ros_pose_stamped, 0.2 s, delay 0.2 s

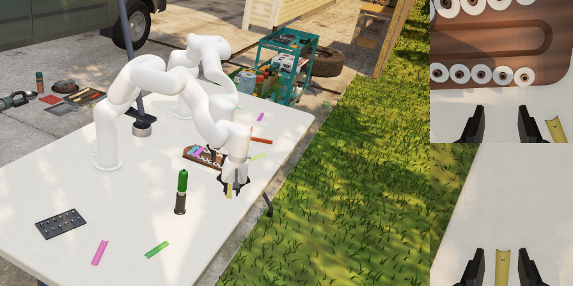R 629 -241 66, 1 0 -100, -88 -47 -1, 39. L 485 -81 73, 0 1 -100, 100 -1 0, 39. Camera 1058 -1475 1010, -34 80 -49, 88 46 12
right_pose: {position: {x: 0.6286, y: -0.2411, z: 0.0657}, orientation: {x: -0.857, y: 0.515, z: -0.002, w: 0.004}}
right_gripper: {position: 0.0388}
left_pose: {position: {x: 0.4851, y: -0.0809, z: 0.0729}, orientation: {x: -0.711, y: -0.703, z: -0.001, w: 0.004}}
left_gripper: {position: 0.0387}

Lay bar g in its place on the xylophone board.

right_pose: {position: {x: 0.6260, y: -0.2453, z: 0.0435}, orientation: {x: -0.845, y: 0.535, z: -0.003, w: 0.000}}
right_gripper: {position: 0.0428}
left_pose: {position: {x: 0.5567, y: -0.1045, z: 0.0613}, orientation: {x: -0.547, y: -0.837, z: -0.002, w: 0.001}}
left_gripper: {position: 0.0390}
